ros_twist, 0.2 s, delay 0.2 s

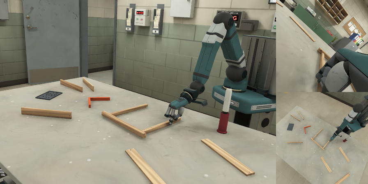R 550 145 22, 34 9 -93, 90 24 35, 0, tips 21 44 80, 18 48 125, 6 43 75. Base. Camera 1109 1094 501, -35 -89 -29, -93 35 6

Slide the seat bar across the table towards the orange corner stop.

twist: {linear: {x: 0.008, y: -0.119, z: 0.004}, angular: {x: 0.01, y: 0.00, z: -0.23}}
gripper: {position: 0.000}
thumb: {thumb_x: 0.000, thumb_y: 0.000, thumb_z: 0.000}
index: {index_x: 0.000, index_y: 0.000, index_z: 0.000}
middle: {middle_x: 0.000, middle_y: 0.000, middle_z: 0.000}
cmd_vel: {linear: {x: 0.000, y: 0.000}, angular: {z: 0.00}}
